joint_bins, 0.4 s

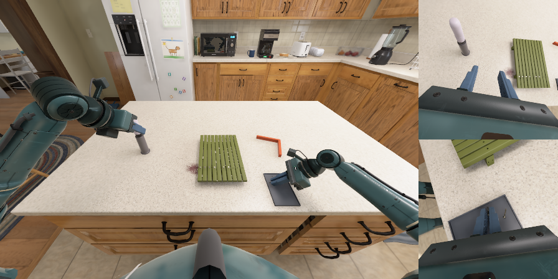R joints 24 55 -31 92 92 -70 116, 461 -274 19, 15 60 -79, 97 -24 0, 7. L joints 49 50 -26 125 55 -97 -144, 491 246 262, 64 -11 -76, -17 -98 0, 45. Torso joints 345. Base. Head 0 39. Camera 115 0 524, 78 0 -63, 0 -100 0

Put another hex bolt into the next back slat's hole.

128 128 128 129 128 128 129 9 128 128 128 128 128 128 128 104 128 128 128 128 128 128
